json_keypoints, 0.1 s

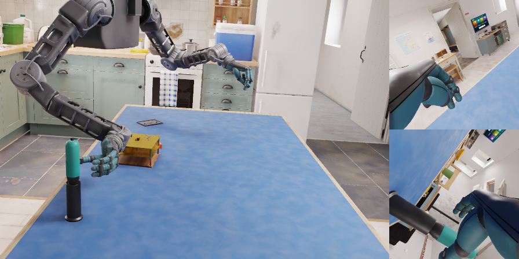R 279 -644 142, -39 -92 -1, 92 -39 0, 80, tips 15 0 124, 21 94 125, 4 94 125, -12 95 122. L 554 203 262, 33 -25 -91, -92 11 -37, 0, tips 16 -67 113, 23 -47 122, 5 -40 117, -10 -43 56. Base. Camera 850 -1534 567, -27 92 -28, 95 30 6
{"right": {"points": [326.5, -533.5, 143.9, 233.4, -624.1, 142.2, 324.9, -663.4, 142.3], "thumb": [14.7, -0.3, 124.3], "index": [21.3, 94.3, 125.3], "middle": [3.6, 94.1, 125.1], "ring": [-12.5, 94.7, 121.7]}, "left": {"points": [513.7, 232.5, 371.3, 544.5, 204.0, 258.4, 562.9, 201.8, 265.8], "thumb": [15.9, -67.0, 112.8], "index": [22.6, -46.8, 121.8], "middle": [5.0, -40.0, 117.3], "ring": [-9.9, -42.7, 55.6]}, "base": [0.0, 0.0, 0.000]}

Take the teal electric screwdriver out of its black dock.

{"right": {"points": [317.8, -554.0, 144.5, 224.7, -644.6, 141.9, 316.3, -683.9, 141.8], "thumb": [14.8, 0.3, 124.3], "index": [21.2, 93.6, 125.3], "middle": [3.6, 93.5, 125.0], "ring": [-12.4, 94.0, 121.7]}, "left": {"points": [513.5, 232.2, 371.3, 544.3, 203.7, 258.4, 562.7, 201.5, 265.8], "thumb": [18.9, -75.1, 106.7], "index": [19.6, -36.9, 116.8], "middle": [4.8, -38.0, 116.4], "ring": [-9.9, -42.5, 55.9]}, "base": [0.0, -0.1, 0.000]}
